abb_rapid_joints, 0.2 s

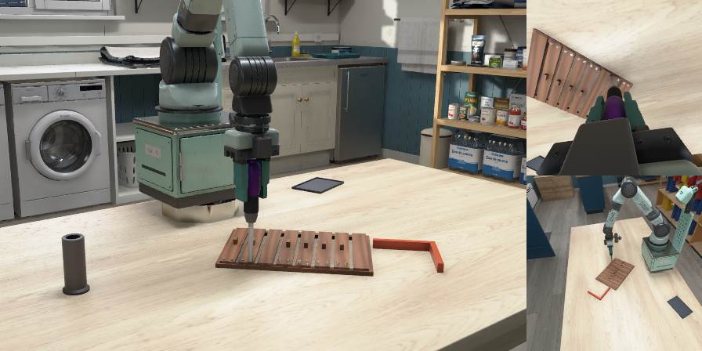R joints 13 34 -1 124 1 23 -11, 381 -123 915, -1 0 -100, -6 -100 0, 35. Camera 1345 -839 1243, -77 59 -24, 61 79 1
MoveAbsJ [12.9,33.8,-1.0,123.6,1.3,22.9,-11.0], vmax, fine, tool0;
g_MoveTo 34.6;

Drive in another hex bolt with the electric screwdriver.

MoveAbsJ [13.0,34.3,-0.9,123.7,1.6,22.1,-10.8], vmax, fine, tool0;
g_MoveTo 0.0;
